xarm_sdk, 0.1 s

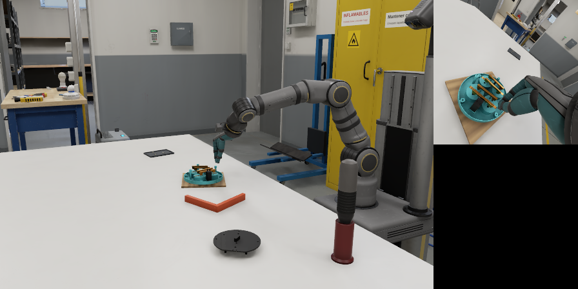R 527 -174 80, 17 2 -99, 4 -100 -1, 0, tips 12 38 104, 14 43 105, 5 38 54. Base. Camera 1053 1020 448, -39 -89 -23, -92 40 -1
arm.set_servo_cartesian([527.4, -174.3, 79.8, -179.3, -9.5, 1.9])
arm.set_gripper_position(0)
arm.move_thumb(12.2, 37.8, 103.8)
arm.move_index(14.0, 43.0, 105.2)
arm.move_middle(5.4, 37.9, 53.8)
base.move(0.0, 0.0, 0.0)

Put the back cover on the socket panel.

arm.set_servo_cartesian([521.6, -168.6, 80.4, -179.1, -10.1, 1.9])
arm.move_thumb(13.5, 43.5, 101.8)
arm.move_index(14.7, 37.9, 102.6)
arm.move_middle(5.4, 37.9, 53.7)
base.move(0.0, -0.1, 0.0)
